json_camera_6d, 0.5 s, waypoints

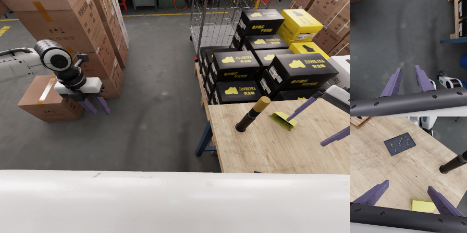R 515 53 538, -35 70 62, -62 -67 40, 124. L -311 -21 573, 0 52 85, 100 -3 2, 44. Base. Camera 588, 0 -52 -86
{"right": {"position": [0.515, 0.053, 0.538], "rotation": [-0.698, 0.245, -0.673, -0.623, -0.672, 0.401], "gripper": 0.124}, "left": {"position": [-0.311, -0.021, 0.573], "rotation": [-0.037, -0.853, 0.520, 0.999, -0.031, 0.019], "gripper": 0.044}, "base": [0.000, 0.000, 0.000]}

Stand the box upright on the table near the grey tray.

{"right": {"position": [0.522, 0.062, 0.532], "rotation": [-0.707, 0.234, -0.668, -0.610, -0.679, 0.407], "gripper": 0.124}, "left": {"position": [-0.302, -0.026, 0.575], "rotation": [-0.023, -0.852, 0.522, 1.000, -0.020, 0.012], "gripper": 0.044}, "base": [0.082, 0.002, 0.051]}
